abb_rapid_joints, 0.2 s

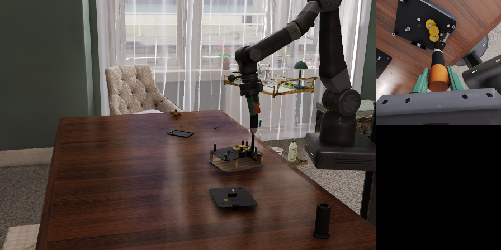R joints -22 24 94 11 71 -132, 429 123 987, -20 11 -97, -49 -87 0, 37. Torso joints 435. Base. Camera 583 1813 1403, 7 -96 -27, -100 -7 1
MoveAbsJ [-22.1,24.2,93.6,10.6,70.9,-132.5], vmax, fine, tool0;
g_MoveTo 36.9;
Set_torso [434.6];
Set_base [0.0,0.0,0.0];

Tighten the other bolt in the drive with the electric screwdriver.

MoveAbsJ [-22.0,24.4,94.0,10.8,70.0,-132.8], vmax, fine, tool0;
g_MoveTo 27.0;
